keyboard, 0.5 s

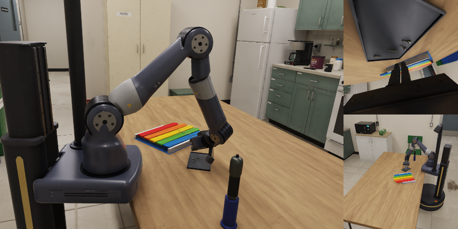R 121 480 1037, -33 63 71, -91 -1 -41, 6. Base. Camera 522, 1 30 95, 100 -4 0

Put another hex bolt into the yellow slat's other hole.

> a30 r23 w67 k18 q23 l14 x6
